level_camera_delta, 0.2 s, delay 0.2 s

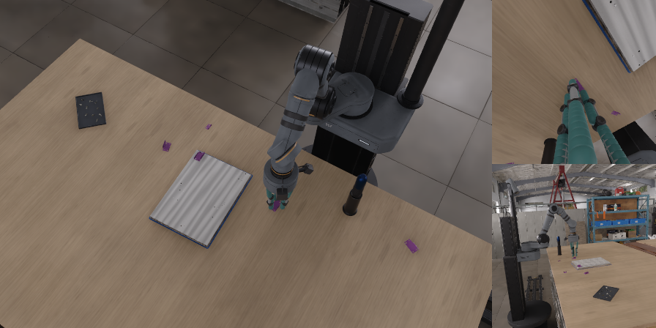R 121 1440 770, 0 100 0, -88 0 48, 26. Base. Camera 1475, 1 84 54, 100 -2 0

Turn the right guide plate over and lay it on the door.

R501505498500516500500
